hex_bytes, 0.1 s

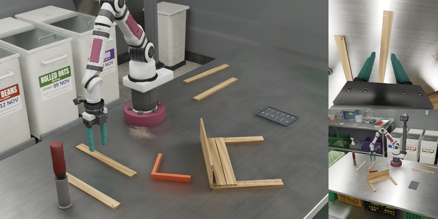R -260 895 1492, -1 100 1, 68 0 74, 46. Camera 952, -1 45 89, 100 3 0

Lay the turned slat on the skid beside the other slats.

7AE8148378008008006DD
